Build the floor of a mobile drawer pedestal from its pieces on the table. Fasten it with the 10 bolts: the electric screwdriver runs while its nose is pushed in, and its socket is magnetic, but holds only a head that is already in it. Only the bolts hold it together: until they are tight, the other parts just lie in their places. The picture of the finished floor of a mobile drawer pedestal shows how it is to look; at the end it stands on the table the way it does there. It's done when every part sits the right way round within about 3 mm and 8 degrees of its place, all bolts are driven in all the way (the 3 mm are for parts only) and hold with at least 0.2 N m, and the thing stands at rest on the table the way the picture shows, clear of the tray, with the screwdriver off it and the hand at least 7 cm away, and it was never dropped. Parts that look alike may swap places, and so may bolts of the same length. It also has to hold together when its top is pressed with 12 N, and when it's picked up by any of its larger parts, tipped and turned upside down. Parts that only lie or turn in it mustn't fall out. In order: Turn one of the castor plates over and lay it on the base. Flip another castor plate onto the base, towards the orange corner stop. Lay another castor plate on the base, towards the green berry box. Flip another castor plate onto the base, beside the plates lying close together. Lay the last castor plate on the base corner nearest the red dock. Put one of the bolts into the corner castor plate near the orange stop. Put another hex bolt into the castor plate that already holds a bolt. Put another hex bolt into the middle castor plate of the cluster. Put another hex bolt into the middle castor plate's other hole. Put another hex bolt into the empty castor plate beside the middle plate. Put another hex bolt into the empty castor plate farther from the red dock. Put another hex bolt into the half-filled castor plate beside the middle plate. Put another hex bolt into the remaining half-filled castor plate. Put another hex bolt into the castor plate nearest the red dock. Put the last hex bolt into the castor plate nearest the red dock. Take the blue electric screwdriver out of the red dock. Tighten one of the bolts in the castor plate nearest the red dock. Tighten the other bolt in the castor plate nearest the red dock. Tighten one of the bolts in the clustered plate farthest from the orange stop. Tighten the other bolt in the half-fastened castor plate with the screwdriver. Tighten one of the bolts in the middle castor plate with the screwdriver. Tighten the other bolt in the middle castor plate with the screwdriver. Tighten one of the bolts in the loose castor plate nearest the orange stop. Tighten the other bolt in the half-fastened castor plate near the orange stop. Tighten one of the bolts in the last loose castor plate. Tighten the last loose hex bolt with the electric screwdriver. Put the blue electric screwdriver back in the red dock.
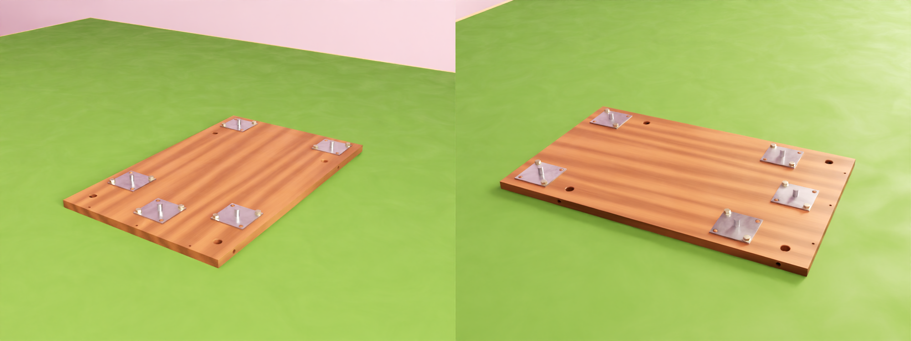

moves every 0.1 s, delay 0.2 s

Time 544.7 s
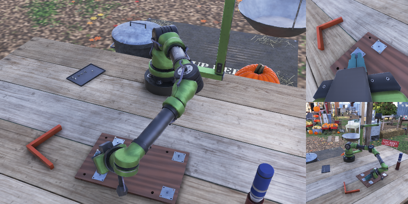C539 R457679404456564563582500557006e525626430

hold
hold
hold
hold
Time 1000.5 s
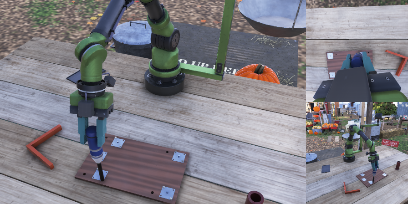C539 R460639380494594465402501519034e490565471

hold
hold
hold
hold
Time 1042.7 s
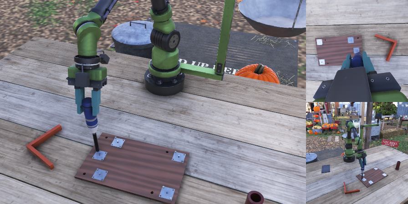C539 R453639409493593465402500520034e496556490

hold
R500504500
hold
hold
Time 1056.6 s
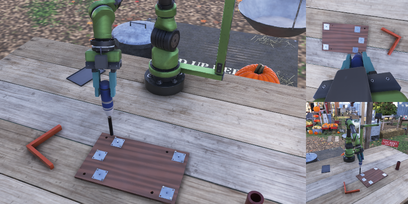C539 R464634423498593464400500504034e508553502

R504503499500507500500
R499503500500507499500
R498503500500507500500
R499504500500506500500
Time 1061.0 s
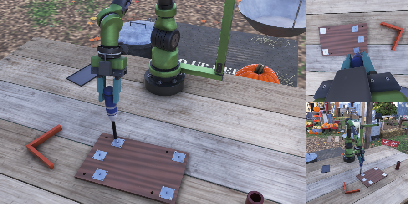C539 R466639422493593465402500520034e508553502

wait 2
R505503499500500503500
R512501497501500508500
R520501496502500512500
R525502496503499515500
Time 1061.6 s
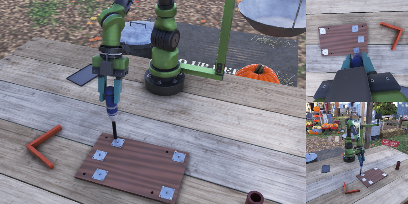C539 R467639422490593465402497520034e508553503

R528505496503499517500
R527507495503499516500
R523508495503500514500
R519508497502500512500
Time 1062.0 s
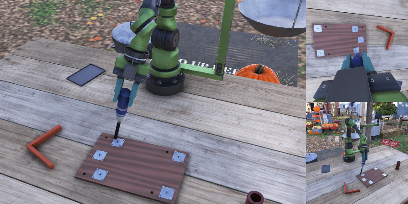C539 R478640420468590469406473519034e512553505

R513504498501499507500
R506499499501499503500
R502493499
R500489498500500499500
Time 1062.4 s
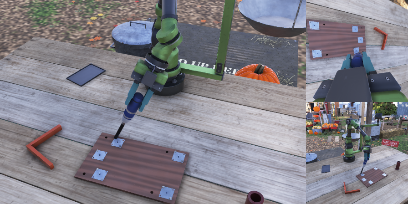C539 R485642419454584472411457517034e511553502

R494487497499498494500
R485486495499496488500
R477486493498494483500
R473488491497493480500
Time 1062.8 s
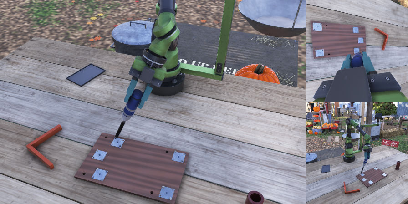C539 R483638418460587471408463516034e512553504

R474492491497493481500
R478495492498494484500
R483497494498495489500
R489499496498497494500
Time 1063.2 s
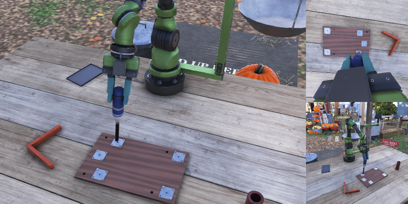C539 R473634415489593466401491508034e509553502

R495500499499498497500
R498499500
hold
hold
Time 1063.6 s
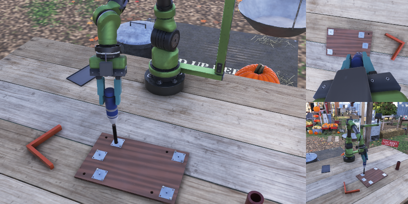C539 R468634413499593463400500504034e505554498

hold
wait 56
R502500500500501500500
R507503499500504500500
R509505499500506500500
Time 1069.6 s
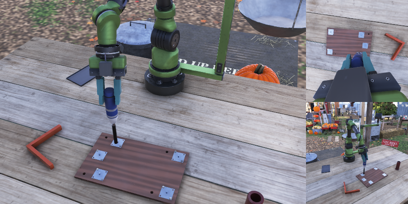C539 R468634413498593464400500504034e505554498

R506505500500507500500
R501504500500507500500
R500502500500507500500
R500503501500506500500
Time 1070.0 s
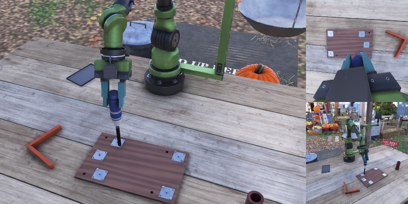C539 R471636413495593464401500513034e506554498

R500506501
R500508500500501500500
R500508500
R500506500
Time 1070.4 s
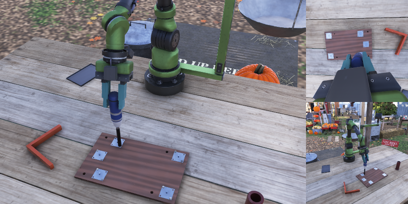C539 R471637413493593464402500519034e506554498

hold
R499506500
hold
hold
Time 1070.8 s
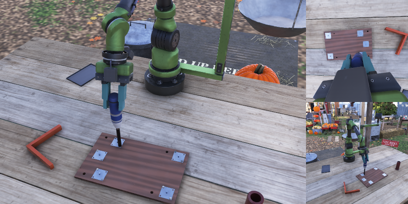C539 R471638413493593465402500520034e506554498

hold
hold
R500504501
R500505501
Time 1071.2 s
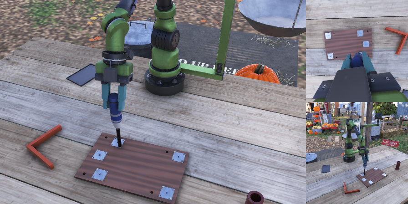C539 R471638413493593465402500520034e506554497

hold
hold
R500505500
hold
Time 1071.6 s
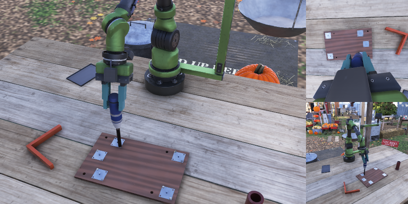C539 R471639413493593464402500520034e506554498

hold
R499505500
hold
R499505500500500500500
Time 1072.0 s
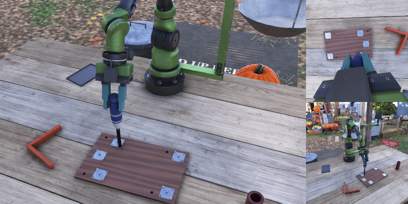C539 R471639413493593464402500520034e506554498

hold
R500505500
hold
R500505500
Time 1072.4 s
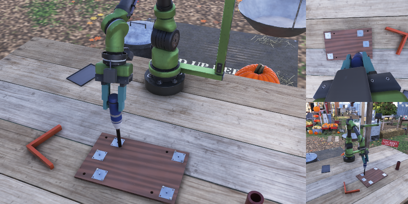C539 R471639413493593465402500520034e506554497

R500505500
hold
hold
hold
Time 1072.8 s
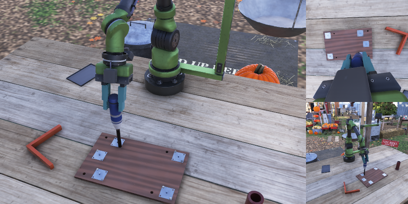C539 R471639413493593465402500520034e506554497

hold
hold
hold
hold
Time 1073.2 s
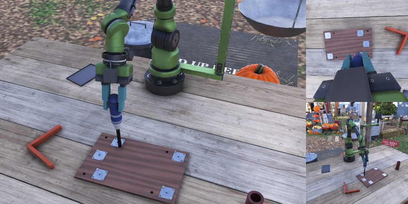C539 R471639413493593465402500520034e506554497

hold
hold
hold
hold
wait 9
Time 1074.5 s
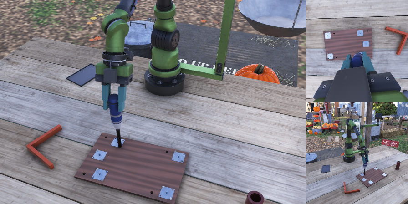C539 R471639413493593465402500520034e506554497

hold
hold
hold
hold
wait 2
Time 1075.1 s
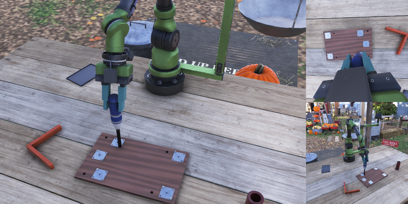C539 R471639413493593465402500520034e506554497

hold
hold
hold
hold
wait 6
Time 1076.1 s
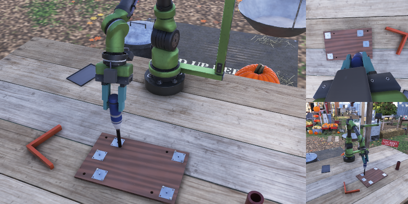C539 R471639413493593465402500520034e506554497

hold
hold
hold
hold
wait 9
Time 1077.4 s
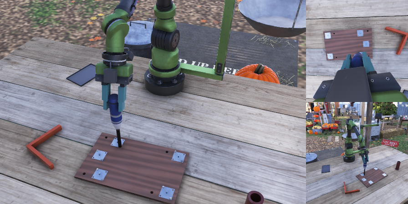C539 R471639413493593465402500520034e506554497

hold
hold
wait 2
R501504500500500501500
R507502498501500505500
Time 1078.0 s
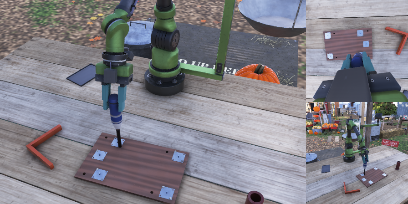C539 R471639413493593465402500520034e506554497

R515501496502499510500
R521503496503499514500
R524505497503500516500
R525507496503500517500
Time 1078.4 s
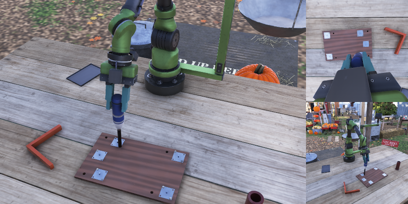C539 R474639412486593466402493520034e507554498

R525509495503499516500
R522510496503499514500
R518508497502499511500
R511503498501500506500
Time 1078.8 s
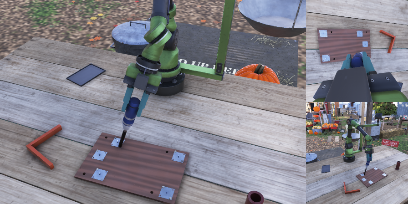C539 R484641410463588471407468519034e509554496

R505498499
R502492500
R501488500500499500500
R508485500499497497500
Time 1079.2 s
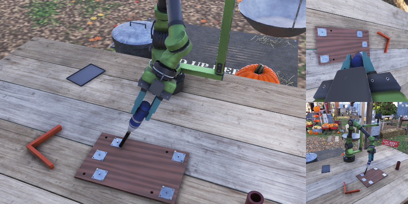C539 R490642410454584472411457518034e510554492

R516485500499494493500
R522487499499492489500
R525490499499490487500
R527491498500489486500
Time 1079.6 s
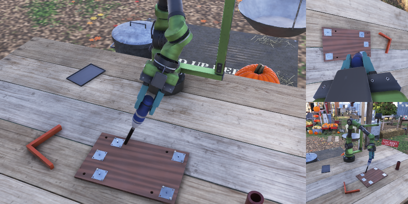C539 R493637410460587470408463514034e511554497

R527492497500489486500
R526495496500490487500
R524496494499491488500
R520497494500492489500
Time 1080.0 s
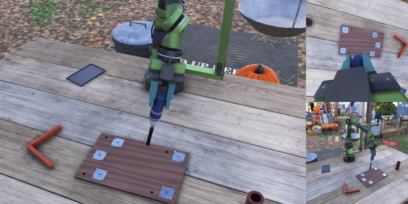C539 R504633409484592465402482500034e511553502

R516499495500493492500
R510503497500496495500
R505505499
R501504500
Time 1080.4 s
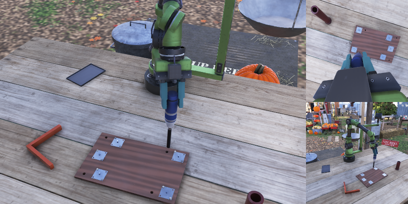C539 R513632407503593464401498488034e511553501

hold
hold
hold
hold
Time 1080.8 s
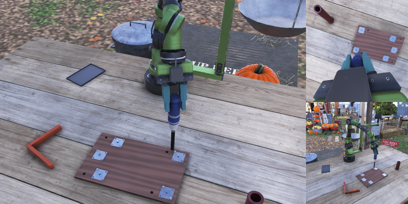C539 R514634406505593464401500487034e511553500

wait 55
R501500500
R504502501500503500500
R508504502500505500500
R506504502500507499500
R502504501500507499500
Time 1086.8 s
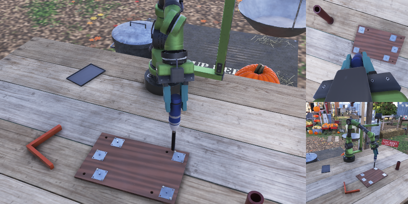C539 R515635406504593464401500489034e511553500

R499502500500507500500
R499502500500507500500
R500505500
R500508500
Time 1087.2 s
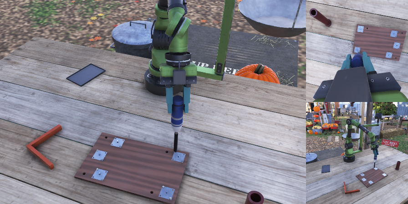C539 R516636407500593463400500500034e511553499

R500506500
R500505500
R500505500
hold
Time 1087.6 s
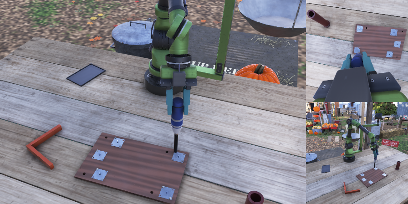C539 R516638406500593463400500502034e511553499

hold
R502505500500500499500
hold
R500506500
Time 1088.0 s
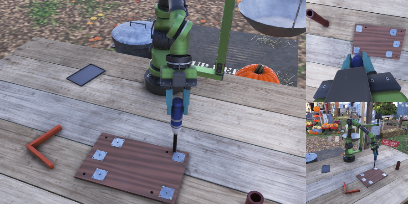C539 R516638407499593464400500502034e511553498

hold
hold
hold
hold
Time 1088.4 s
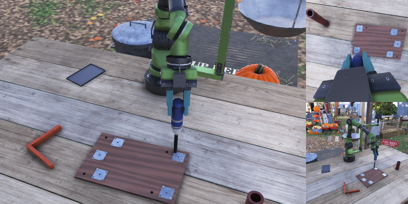C539 R516638406499593464400500502034e511553498

R500505500
hold
R500505500
hold
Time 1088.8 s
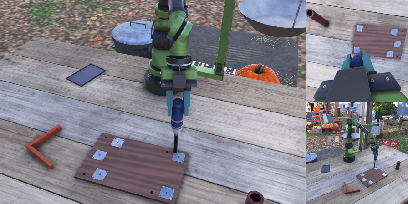C539 R516639406499593464400500502034e511553498

hold
hold
R500505500
R500506500
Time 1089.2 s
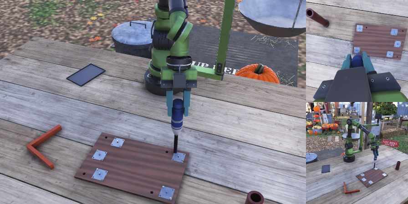C539 R516639406499593464400500502034e511553498

hold
R501506501
hold
R500505501
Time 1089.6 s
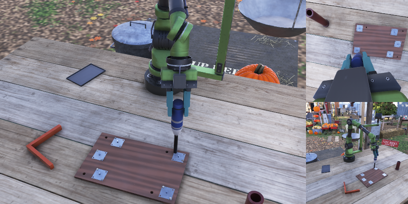C539 R516639406499593464400500502034e511554497

hold
R499506500
hold
R500505500
